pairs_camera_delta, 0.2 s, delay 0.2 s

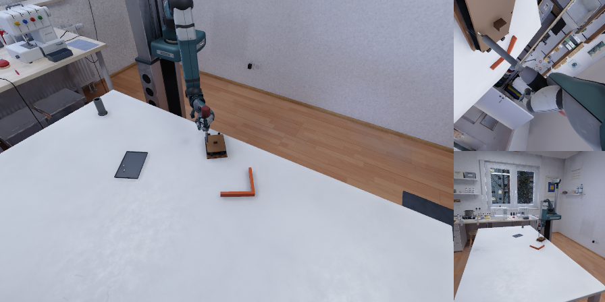R -115 -94 954, -34 68 -65, 94 20 -27, 0, tips 35 65 102, 20 40 64, 5 40 63. Base. Camera 780, 2 -70 -71

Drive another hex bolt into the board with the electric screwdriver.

position x=-1 y=+1 z=+2 rotation rx=+0.1 ry=+0.0 rz=+0.0 thumb thumb_x=+0 thumb_y=+1 thumb_z=+0 index index_x=+1 index_y=+9 index_z=-6 middle middle_x=+1 middle_y=+5 middle_z=-3 | base forward=+0 left=+0 turn_left=+0.0
